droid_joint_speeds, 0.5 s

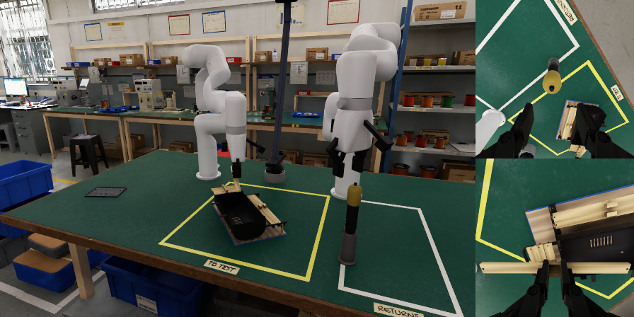R joints 25 -10 19 139 5 53 -77, 328 -60 154, -5 -3 -100, 88 47 -5, 17. L joints 18 -5 -18 114 -1 71 -129, 513 333 277, 0 0 -100, 77 -64 0, 62. Camera 1280 342 530, -88 -37 -30, -38 92 -2

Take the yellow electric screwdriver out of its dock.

[0.15, 0.74, 0.12, -0.63, -0.35, -0.03, 0.11, 1.00, -0.04, 0.07, -0.05, -0.05, 0.02, -0.02, -0.15, 0.30]
